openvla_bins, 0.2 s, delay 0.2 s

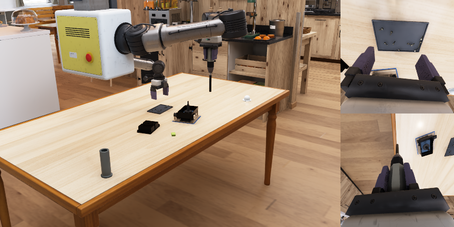R 195 -275 1729, 3 94 34, -85 -16 51, 31. L -63 -111 2171, 3 94 34, 65 -28 70, 94. Base. Camera 733, -3 -94 -34

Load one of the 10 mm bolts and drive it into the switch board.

128 128 128 128 128 128 0 130 141 122 124 77 101 146 128 128 128
